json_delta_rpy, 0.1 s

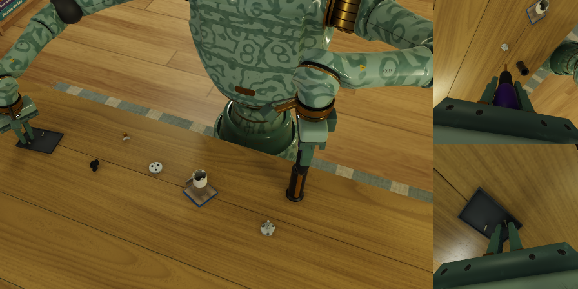R 488 -553 22, 0 -1 -100, 88 -47 0, 13. L 480 232 285, -1 2 -100, -95 -32 0, 35. Base. Camera 1075 285 989, -60 -25 -76, -37 93 -1

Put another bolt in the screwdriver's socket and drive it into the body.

{"right": {"position": {"x": 0.3, "y": 0.2, "z": -1.9}, "rotation": {"roll": -0.2, "pitch": -0.1, "yaw": 0.8}, "grip": 0.21}, "left": {"grip": 0.00}}
